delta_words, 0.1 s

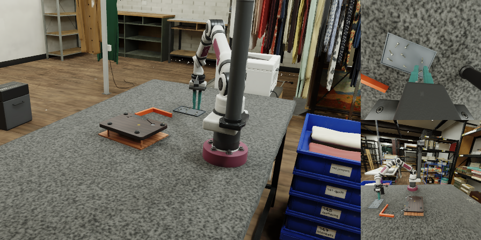R 107 549 1642, 1 100 7, 97 1 -25, 12. Camera 587, 2 36 93, 100 -4 0

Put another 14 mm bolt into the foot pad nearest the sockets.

R right 4 down 10 away 4 tipaway 1 tipright 1
